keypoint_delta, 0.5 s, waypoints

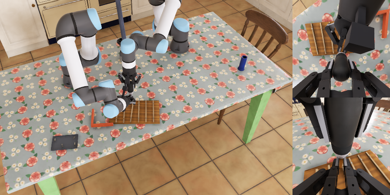R -120 1284 1191, 29 51 81, 94 -1 -33, 10. L -111 1197 1213, -1 100 -5, -100 0 9, 35. Camera 2151, -1 73 68, 100 1 0

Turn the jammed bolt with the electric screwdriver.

R501501500508499498490499504 L500498500510501499490500500
